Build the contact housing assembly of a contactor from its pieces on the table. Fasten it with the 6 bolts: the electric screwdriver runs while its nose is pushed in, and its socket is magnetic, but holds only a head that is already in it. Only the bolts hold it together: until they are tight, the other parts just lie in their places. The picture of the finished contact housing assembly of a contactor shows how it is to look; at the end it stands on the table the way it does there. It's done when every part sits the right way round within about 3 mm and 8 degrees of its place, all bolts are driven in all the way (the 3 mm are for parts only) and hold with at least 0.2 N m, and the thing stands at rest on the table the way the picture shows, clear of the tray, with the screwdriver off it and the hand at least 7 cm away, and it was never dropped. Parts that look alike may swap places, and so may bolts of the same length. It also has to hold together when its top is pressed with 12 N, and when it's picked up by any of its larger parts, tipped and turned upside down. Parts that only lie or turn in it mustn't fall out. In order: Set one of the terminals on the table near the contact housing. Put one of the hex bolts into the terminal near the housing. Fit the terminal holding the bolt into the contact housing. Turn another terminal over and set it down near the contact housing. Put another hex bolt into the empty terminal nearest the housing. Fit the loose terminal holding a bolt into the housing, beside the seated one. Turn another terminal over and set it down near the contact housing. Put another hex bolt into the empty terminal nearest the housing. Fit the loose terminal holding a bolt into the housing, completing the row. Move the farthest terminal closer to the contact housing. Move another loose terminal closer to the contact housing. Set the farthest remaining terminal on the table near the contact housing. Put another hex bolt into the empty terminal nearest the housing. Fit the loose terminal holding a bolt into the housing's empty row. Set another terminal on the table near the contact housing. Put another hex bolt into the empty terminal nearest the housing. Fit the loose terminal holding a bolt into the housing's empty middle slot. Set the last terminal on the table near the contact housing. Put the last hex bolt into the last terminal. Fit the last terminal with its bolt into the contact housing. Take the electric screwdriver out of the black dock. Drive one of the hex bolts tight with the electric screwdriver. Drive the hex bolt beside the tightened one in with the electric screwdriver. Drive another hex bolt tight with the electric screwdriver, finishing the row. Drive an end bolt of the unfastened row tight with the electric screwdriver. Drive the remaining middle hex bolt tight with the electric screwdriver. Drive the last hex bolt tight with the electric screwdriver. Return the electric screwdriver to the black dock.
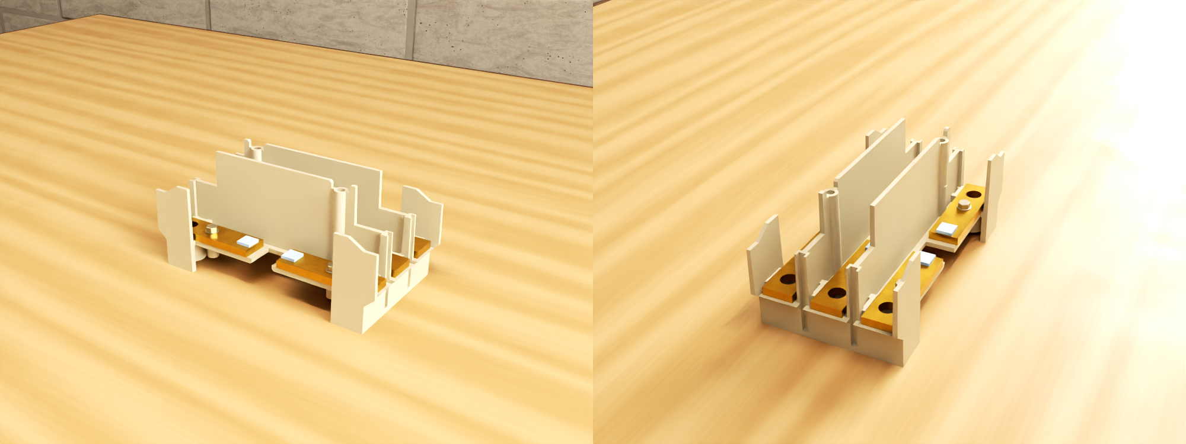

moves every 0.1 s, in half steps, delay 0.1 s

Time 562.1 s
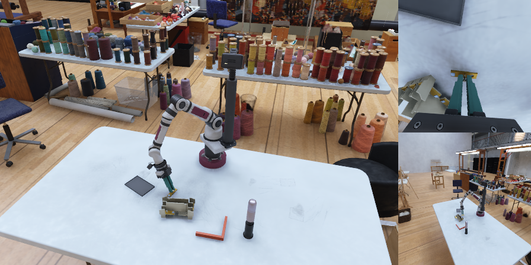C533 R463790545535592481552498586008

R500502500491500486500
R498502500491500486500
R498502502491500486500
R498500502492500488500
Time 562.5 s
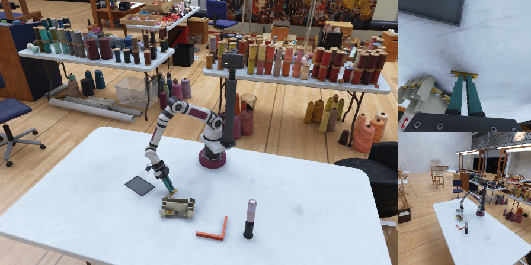C533 R463791545544587476552497586008

R498500500494500491500
hold
hold
hold
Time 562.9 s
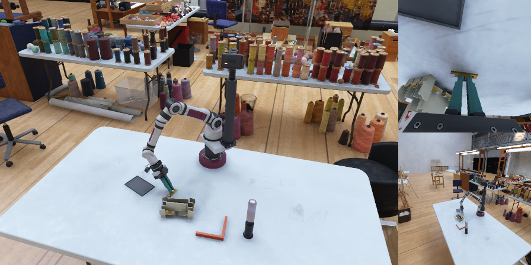C533 R463791545549583473551498586008

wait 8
R500500500500500500514
R500500500500500500507
hold
R500498502
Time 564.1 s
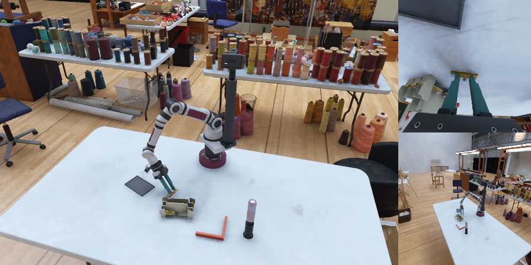C533 R463791545549583473551498586022

R500494502
R500486502502500500500
R502474500505500503540
R502472500514498509540
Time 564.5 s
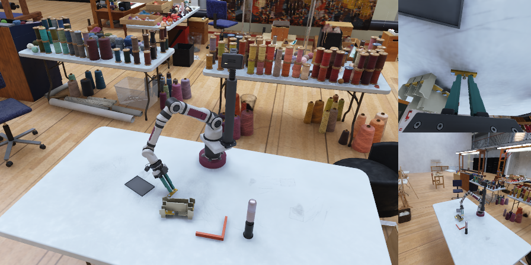C533 R463788545548584474551497586015

R504480503527496518540
R504490503533496527540
R502494502533498537540
R498498500528498544529
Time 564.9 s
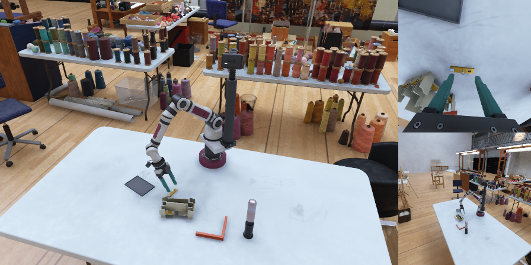C533 R463785546535593491551489585058

R497500495519498547500
R498504491508498540500
R498510489500500531500
R499512494498500518500
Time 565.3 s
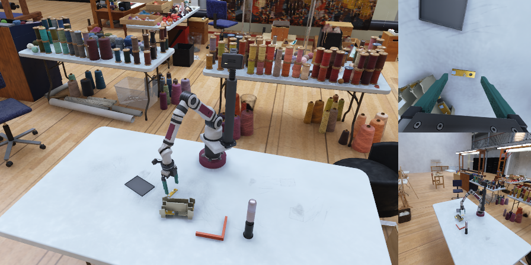C533 R462786545505600502552496585080

R500510498
R500506500
hold
hold
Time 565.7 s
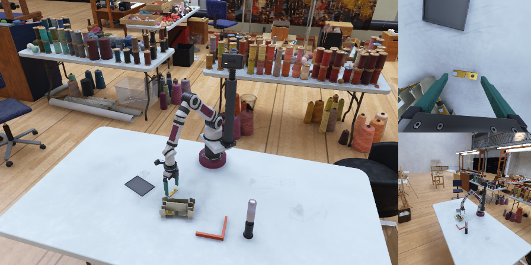C533 R462787545500600501552499585080

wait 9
R500502500
R500506500500504500500
R502514500500508500500
R502522502498510500500
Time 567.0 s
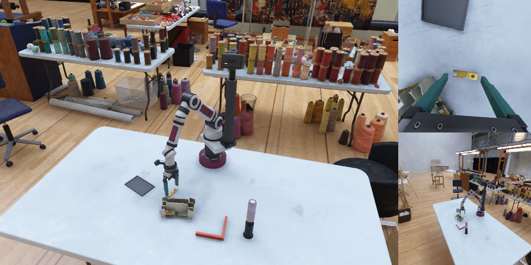C533 R462788545500600501554499584080

R502526502498508500500
R502522502500506500500
R502514500
R500508498
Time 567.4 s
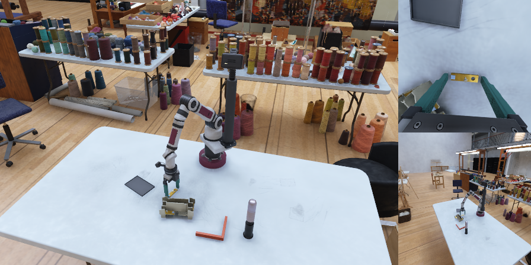C533 R462793545500600501558499581080

hold
hold
R500500500500500500480
hold
hold
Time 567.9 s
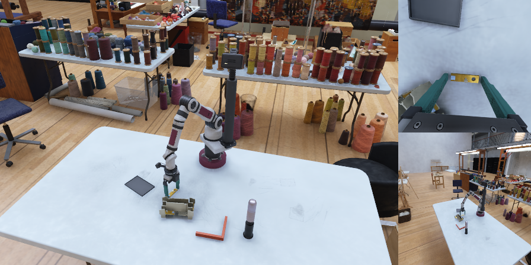C533 R462794545500600501558499581073

hold
hold
hold
R500500500500500500490
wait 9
R500498500
R500496500
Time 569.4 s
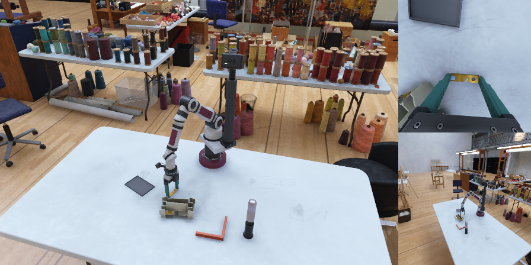C533 R462793545500600501558499581067

R500488498
R503470496500502500500
R506450489500506500500
R511434476500516500500
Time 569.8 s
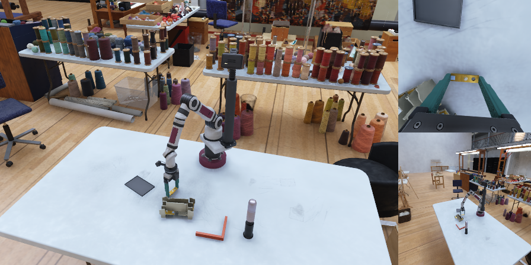C533 R463789544500600500559500581067

R518426461500526500500
R525426448500536500500
R533428439500544498500
R537436430500552498500
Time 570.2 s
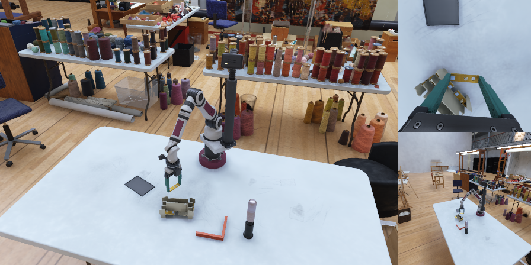C533 R468772534499600501577500564067

R539444422498556498500
R542456413498560498500
R546468407498564498500
R545490409498564500500
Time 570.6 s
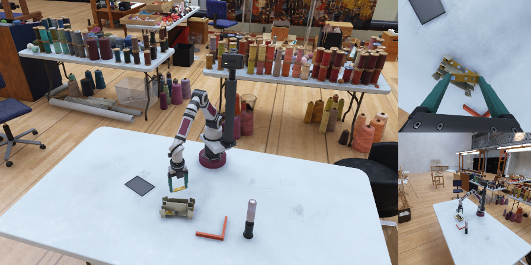C533 R476763517500600501596500526067

R541512419498558500500
R533532437496544497500
R523538460496528497500
R512528482496514499500
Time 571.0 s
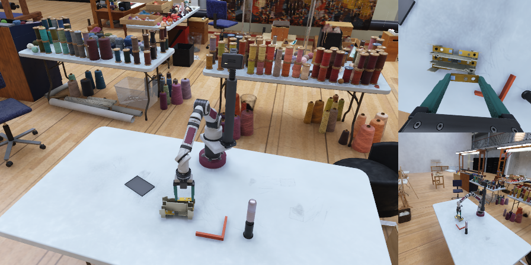C533 R483766505501600501600499496067

R506516493498506500500
hold
hold
hold
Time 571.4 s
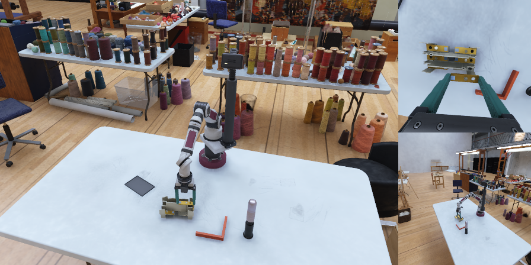C533 R484769503501600500600499492067

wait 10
R498502500
R498506500
R500512498
R500518498502500502500
R500522498
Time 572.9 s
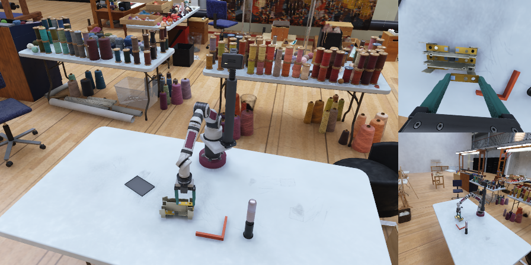C533 R484771503501600500600499492067

R500522500
R500522502
R499520504
R499520504
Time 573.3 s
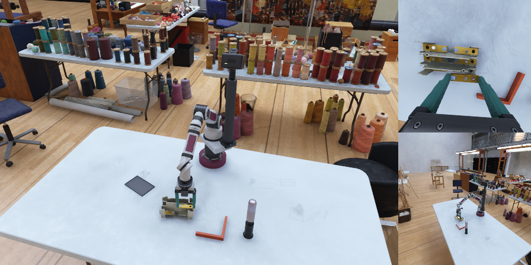C533 R484775503500600501600500492067

R500520502
R500522502
R500526500
R500530500
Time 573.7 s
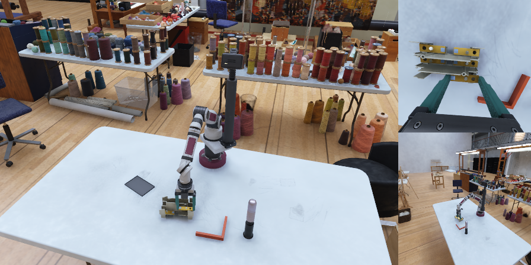C533 R484780503500600500600500492067

R500528500
R500524500
R500518500
R500512500
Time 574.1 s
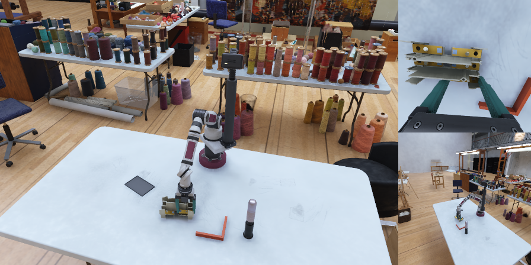C533 R484785503500600500600500492067

hold
R500502500
hold
R500500498
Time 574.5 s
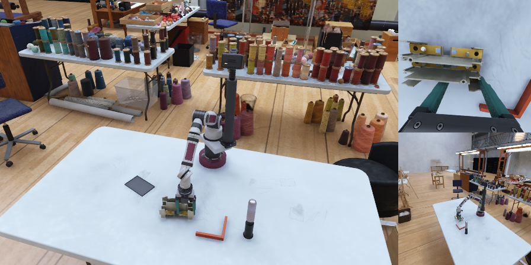C533 R484787503500600500600500492067

R500500498
hold
hold
hold
